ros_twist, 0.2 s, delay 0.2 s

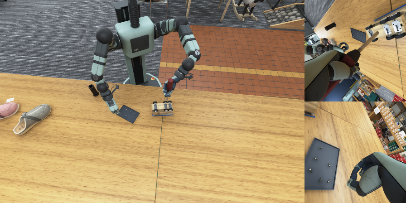R 518 -335 90, -1 1 -100, 100 9 -1, 0, tips 15 32 87, 17 42 87, 5 37 60, -9 34 54. L 640 -7 258, 77 -44 -47, 62 69 38, 0, tips 15 -52 99, 17 -65 105, 3 -36 103, -10 -49 102. Base. Camera 1013 -270 983, -45 18 -87, 40 92 -1

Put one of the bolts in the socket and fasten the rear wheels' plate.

right_twist: {linear: {x: 0.002, y: 0.000, z: -0.006}, angular: {x: 0.00, y: -0.01, z: -0.03}}
right_gripper: {position: 0.000}
right_thumb: {thumb_x: -0.007, thumb_y: -0.040, thumb_z: 0.027}
right_index: {index_x: -0.009, index_y: 0.045, index_z: 0.031}
right_middle: {middle_x: 0.000, middle_y: -0.002, middle_z: 0.013}
right_ring: {ring_x: 0.000, ring_y: 0.000, ring_z: 0.008}
left_twist: {linear: {x: 0.000, y: 0.000, z: 0.000}, angular: {x: 0.00, y: 0.00, z: 0.00}}
left_gripper: {position: 0.000}
left_thumb: {thumb_x: 0.000, thumb_y: -0.003, thumb_z: -0.005}
left_index: {index_x: 0.000, index_y: 0.000, index_z: 0.000}
left_middle: {middle_x: 0.000, middle_y: 0.004, middle_z: -0.005}
left_ring: {ring_x: 0.000, ring_y: 0.000, ring_z: 0.000}
cmd_vel: {linear: {x: 0.000, y: 0.000}, angular: {z: 0.00}}
